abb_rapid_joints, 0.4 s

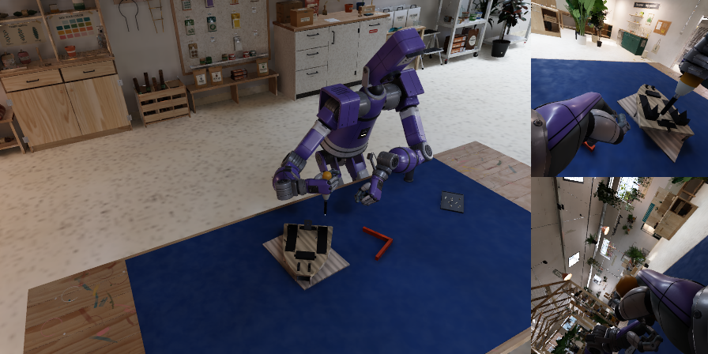R joints 23 44 37 82 138 -92 16, 375 -390 298, -15 98 13, 99 14 9, 0, tips 36 64 102, 20 35 72, 5 34 71, -9 31 66. L joints 71 -5 -68 93 32 -61 78, 391 -303 137, -35 -64 -68, -93 34 15, 0, tips 35 -65 102, 21 -42 64, 5 -40 64, -10 -38 58. Torso joints 410. Base. Camera 1393 -1150 1104, -77 34 -54, 43 90 -5
T_ROB_R: MoveAbsJ [22.9,43.9,37.5,82.4,138.4,-92.1,15.6], vmax, fine, tool0;
T_ROB_R: g_MoveTo 0.0;
T_ROB_R: Set_thumb [35.8,64.4,102.2];
T_ROB_R: Set_index [19.7,35.2,71.7];
T_ROB_R: Set_middle [5.5,34.3,70.7];
T_ROB_R: Set_ring [-9.0,30.6,65.9];
T_ROB_L: MoveAbsJ [70.7,-5.4,-67.5,92.7,31.7,-61.2,78.0], vmax, fine, tool0;
T_ROB_L: g_MoveTo 0.0;
T_ROB_L: Set_thumb [34.7,-64.6,102.2];
T_ROB_L: Set_index [21.0,-42.3,63.8];
T_ROB_L: Set_middle [5.2,-40.0,63.9];
T_ROB_L: Set_ring [-10.3,-38.1,58.3];
Set_torso [409.8];
Set_base [0.0,0.0,0.0];

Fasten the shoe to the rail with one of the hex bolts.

T_ROB_R: MoveAbsJ [22.7,44.0,37.6,83.0,138.3,-91.9,15.6], vmax, fine, tool0;
T_ROB_R: Set_thumb [33.7,74.0,95.9];
T_ROB_R: Set_index [21.6,43.0,56.6];
T_ROB_R: Set_middle [5.5,42.9,57.2];
T_ROB_R: Set_ring [-9.9,40.7,52.0];
T_ROB_L: MoveAbsJ [70.6,-5.1,-67.5,93.1,31.7,-61.2,78.0], vmax, fine, tool0;
T_ROB_L: Set_thumb [34.6,-65.3,101.9];
T_ROB_L: Set_index [21.1,-42.1,64.6];
T_ROB_L: Set_middle [5.3,-40.4,64.0];
T_ROB_L: Set_ring [-10.4,-38.2,59.1];
Set_base [0.1,-36.8,0.1];
